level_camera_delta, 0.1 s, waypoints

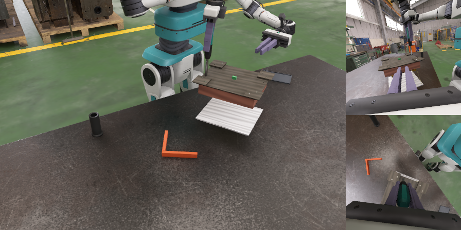R 134 486 1113, -8 100 2, 29 0 96, 27. L 392 579 1277, -69 14 -71, -72 0 69, 13. Base. Camera 802, 0 59 81, 100 0 0

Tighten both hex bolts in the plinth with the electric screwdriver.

R500502500499552499473 L500501500500500500500 B500500500
